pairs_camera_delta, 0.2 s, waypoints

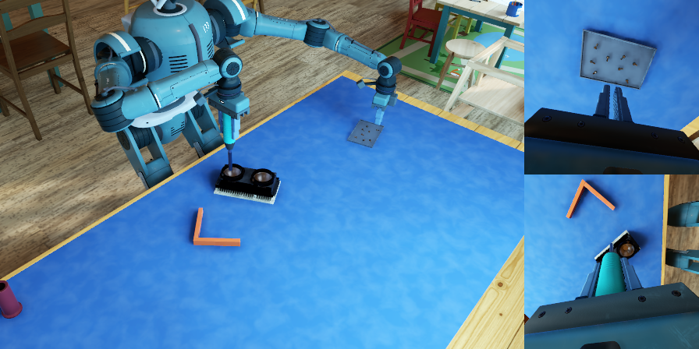R -90 -120 1351, -2 76 65, -74 -45 50, 34. L 416 -196 1747, -2 76 65, 46 -57 68, 8. Base. Camera 1056, 2 -76 -65

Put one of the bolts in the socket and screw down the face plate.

R: position x=+0 y=-1 z=-1 rotation rx=+0.0 ry=+0.0 rz=-0.1 grip=-34 | L: position x=+4 y=+13 z=+11 rotation rx=-0.1 ry=+0.3 rz=-0.3 grip=+1 | base forward=+0 left=+0 turn_left=+0.0
